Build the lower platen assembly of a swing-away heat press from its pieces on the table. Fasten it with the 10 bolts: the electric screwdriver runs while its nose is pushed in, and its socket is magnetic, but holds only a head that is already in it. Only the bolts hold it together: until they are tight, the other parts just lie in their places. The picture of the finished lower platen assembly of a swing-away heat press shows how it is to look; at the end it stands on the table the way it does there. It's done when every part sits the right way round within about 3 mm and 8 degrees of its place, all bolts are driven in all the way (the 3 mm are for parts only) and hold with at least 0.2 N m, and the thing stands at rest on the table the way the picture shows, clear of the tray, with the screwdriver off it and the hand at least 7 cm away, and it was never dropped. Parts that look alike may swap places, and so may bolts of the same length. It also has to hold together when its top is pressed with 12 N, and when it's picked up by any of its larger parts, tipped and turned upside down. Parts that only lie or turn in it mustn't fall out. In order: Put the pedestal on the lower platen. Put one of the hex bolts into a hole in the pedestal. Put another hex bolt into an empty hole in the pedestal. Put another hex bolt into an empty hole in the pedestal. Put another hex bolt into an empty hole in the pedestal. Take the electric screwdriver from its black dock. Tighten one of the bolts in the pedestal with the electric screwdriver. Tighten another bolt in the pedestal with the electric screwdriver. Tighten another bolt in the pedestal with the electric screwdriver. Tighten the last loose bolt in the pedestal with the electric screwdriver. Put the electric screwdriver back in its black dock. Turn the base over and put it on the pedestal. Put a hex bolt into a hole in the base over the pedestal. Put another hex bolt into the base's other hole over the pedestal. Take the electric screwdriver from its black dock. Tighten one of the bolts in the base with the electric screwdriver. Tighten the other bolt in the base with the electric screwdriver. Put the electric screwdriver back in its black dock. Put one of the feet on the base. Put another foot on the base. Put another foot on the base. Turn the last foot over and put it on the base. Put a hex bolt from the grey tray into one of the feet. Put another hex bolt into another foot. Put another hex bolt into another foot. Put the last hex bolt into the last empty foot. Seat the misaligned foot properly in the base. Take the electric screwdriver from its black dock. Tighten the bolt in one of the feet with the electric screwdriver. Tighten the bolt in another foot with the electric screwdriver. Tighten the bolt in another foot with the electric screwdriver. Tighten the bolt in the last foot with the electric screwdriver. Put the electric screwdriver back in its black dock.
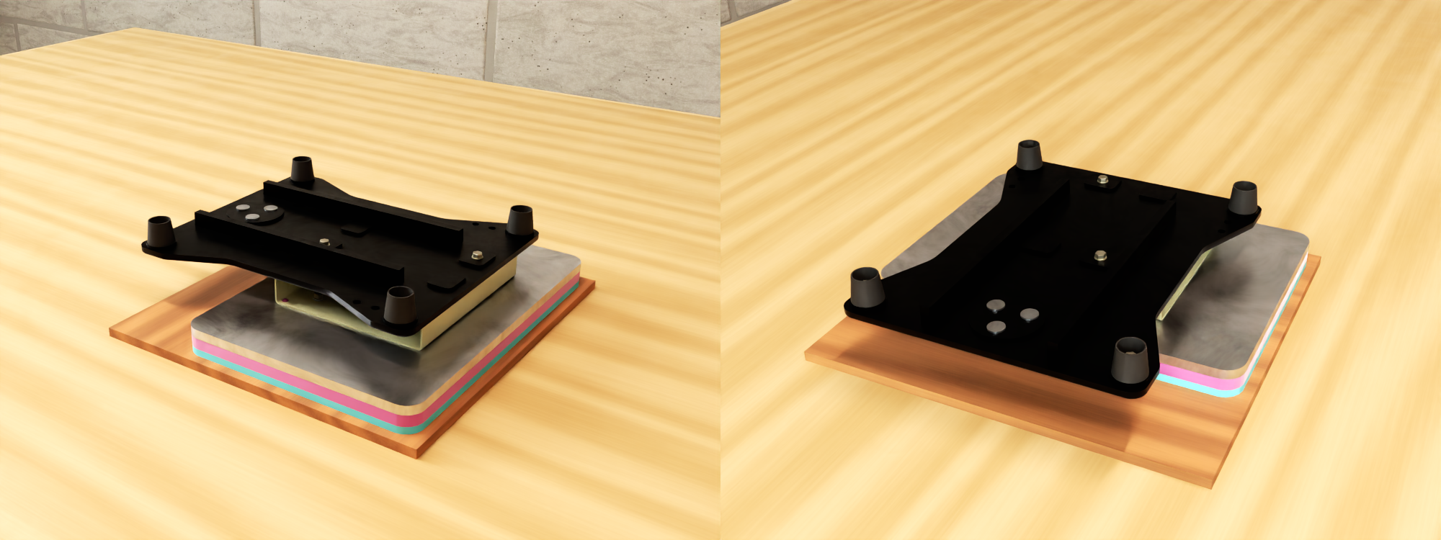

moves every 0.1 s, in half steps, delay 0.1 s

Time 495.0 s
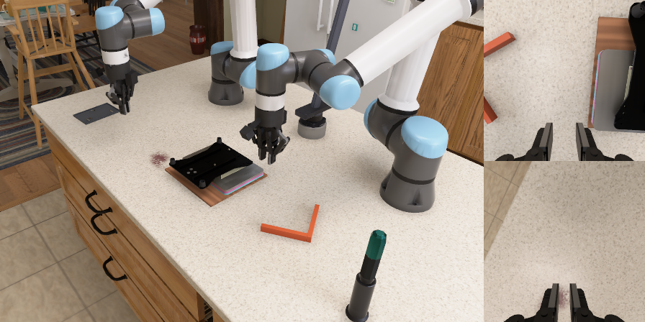C534 R408653545500600500532500595013 L521660489500600500426500567024

R462494531 L506510575502462501500
R472494523 L508510576502464501503
R485498513 L510510577502464501500
L509510574502462501500
R500500500 L505508574502462501500
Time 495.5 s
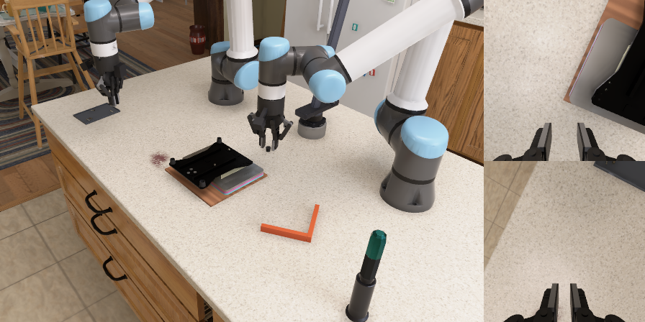C534 R399652554500600501532499595012 L523663510500600500407500538028

L505508574503462499500
L505508574503462499500
L505508574502462501504
L504508571502464501500
L503510567502468501500
